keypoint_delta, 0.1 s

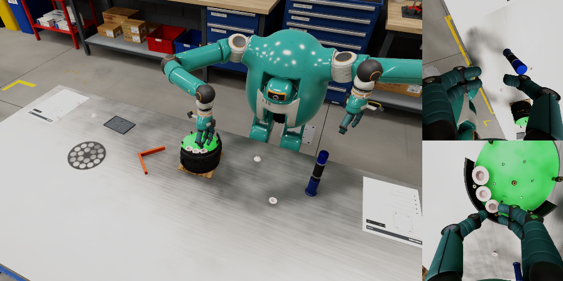R -35 846 917, -5 100 -8, 51 9 86, 18, tips 0 -18 145, 12 17 147, -12 17 146. L 491 696 829, 0 100 0, -69 0 -72, 33, tips 0 25 129, 12 -25 130, -12 -24 130. Base. Camera 1007, 0 67 74, 100 1 0

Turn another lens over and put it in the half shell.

R499479500498500496502500504t500500500i500500500 L500500500503500503497500497t500500500i500500500m500499500 B500500500
